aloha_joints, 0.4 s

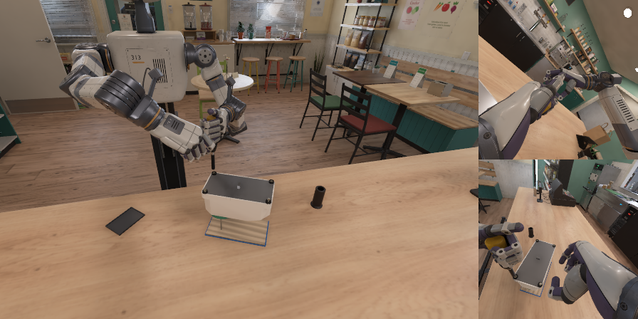R joints 85 -7 -55 30 92 -78 -20, 653 122 362, -36 21 -91, 50 87 0, 17, tips 17 24 107, 17 70 108, 7 43 74, -10 40 66, -22 39 59. L joints 10 23 -2 123 60 -43 67, 546 125 392, 26 -97 1, -97 -26 1, 0, tips 67 -95 80, 22 -49 79, 5 -47 78, -12 -45 78, -29 -49 79. Torso joints 756. Base. Camera 1192 96 687, -81 22 -55, 25 97 2
[0.172, 0.395, -0.034, 2.144, 1.055, -0.751, 1.172, 0.00, 0.067, -0.095, 0.080, 0.022, -0.049, 0.079, 0.005, -0.047, 0.078, -0.012, -0.045, 0.078, -0.029, -0.049, 0.079, 1.478, -0.123, -0.957, 0.522, 1.610, -1.360, -0.352, 0.18, 0.017, 0.024, 0.107, 0.017, 0.070, 0.108, 0.007, 0.043, 0.074, -0.010, 0.040, 0.066, -0.022, 0.039, 0.059, 0.756, 0.000, 0.000, 0.000]

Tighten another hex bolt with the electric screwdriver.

[0.178, 0.398, -0.033, 2.150, 1.047, -0.762, 1.183, 0.00, 0.064, -0.095, 0.080, 0.022, -0.049, 0.076, 0.005, -0.047, 0.075, -0.012, -0.045, 0.076, -0.029, -0.050, 0.078, 1.476, -0.121, -0.957, 0.528, 1.609, -1.359, -0.350, 0.18, 0.017, 0.024, 0.107, 0.017, 0.070, 0.108, 0.007, 0.043, 0.074, -0.010, 0.040, 0.066, -0.021, 0.039, 0.060, 0.756, 0.000, 0.000, 0.000]
